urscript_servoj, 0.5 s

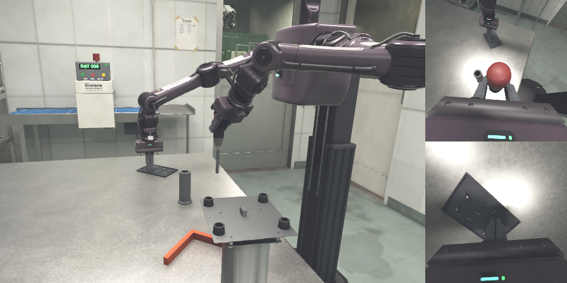R joints 73 11 -105 26 -67 8 13, 621 -215 15, 0 1 -100, 99 10 0, 2. L joints 55 78 -56 127 -54 10 68, 429 149 262, 22 -64 -74, -94 -33 0, 34. Torso joints 759. Base. Camera 687 989 447, -27 -93 -25, -96 27 3
servoj([1.2741, 0.1867, -1.8243, 0.4574, -1.1633, 0.1381, 0.2333]) # right
rq_move(251) # right
servoj([0.9524, 1.3542, -0.9854, 2.2199, -0.9471, 0.1793, 1.1881]) # left
rq_move(177) # left
set_torso([0.759])
set_base([0.000, 0.000, 0.0000])

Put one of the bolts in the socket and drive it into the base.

servoj([1.3223, 0.3863, -1.7710, 0.8787, -1.1221, 0.0013, 0.2096]) # right
rq_move(254) # right
servoj([0.9262, 1.3501, -1.0025, 2.2092, -0.9263, 0.1507, 1.1654]) # left
rq_move(254) # left
set_base([0.000, 0.000, -0.0001])
